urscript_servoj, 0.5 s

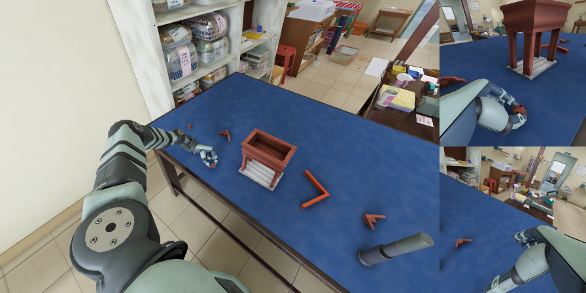R joints 141 50 -24 51 -55 -54 8, 522 -504 1084, 0 50 -87, 100 0 0, 81, tips 13 -10 103, 18 89 104, 3 89 105, -11 90 102. L joints 83 63 36 61 -28 -52 -40, 464 382 785, -24 -67 -71, -95 31 2, 6, tips 13 -27 104, 13 -53 105, 5 -38 52, -9 -36 47. Torso joints 712. Base. Head 39 48. Camera 115 50 1443, 52 42 -74, 63 -77 0
servoj([2.4662, 0.8647, -0.4181, 0.8878, -0.9632, -0.9352, 0.1437]) # right
rq_move(0) # right
set_thumb([0.013, -0.010, 0.103]) # right
set_index([0.018, 0.089, 0.104]) # right
set_middle([0.003, 0.089, 0.105]) # right
set_ring([-0.011, 0.090, 0.102]) # right
servoj([1.4449, 1.0996, 0.6205, 1.0663, -0.4974, -0.9132, -0.7000]) # left
rq_move(237) # left
set_thumb([0.013, -0.027, 0.104]) # left
set_index([0.013, -0.053, 0.105]) # left
set_middle([0.005, -0.038, 0.052]) # left
set_ring([-0.009, -0.036, 0.047]) # left
set_torso([0.712])
set_base([0.000, 0.000, 0.0000])
set_head([0.6867, 0.8373])

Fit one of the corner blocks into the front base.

servoj([1.8386, 0.9846, 0.2807, 1.2566, -0.1177, -0.7763, -0.5563]) # left
rq_move(255) # left
set_thumb([0.014, -0.032, 0.103]) # left
set_index([0.014, -0.047, 0.103]) # left
set_ring([-0.009, -0.035, 0.048]) # left
set_base([0.000, 0.000, 0.0001])
